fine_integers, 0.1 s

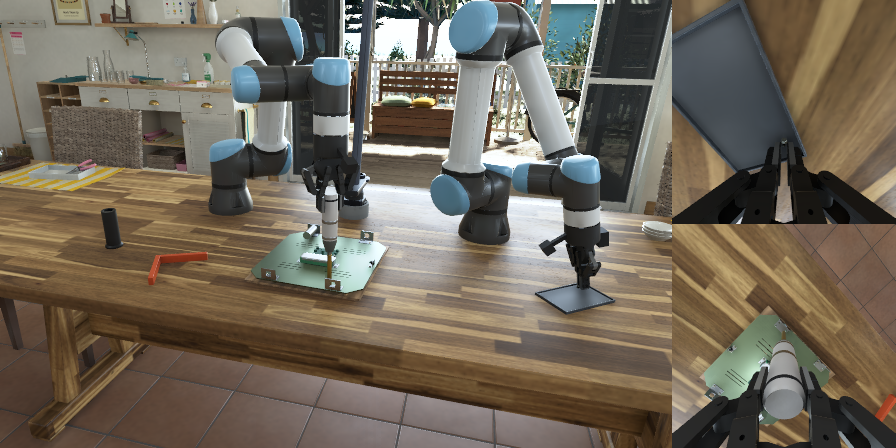R 524 65 987, 1 -1 -100, 68 -73 1, 35. L 345 645 790, -5 20 -98, -96 -28 -1, 6. Camera 1522 347 1338, -90 -24 -37, -26 96 1
52353,6539,98717,29149,11475,100,3484,34522,64543,78987,-23967,18052,2470,634

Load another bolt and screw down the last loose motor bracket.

52357,6539,98217,29175,11451,66,2290,34504,64530,78900,-23969,18055,2470,133
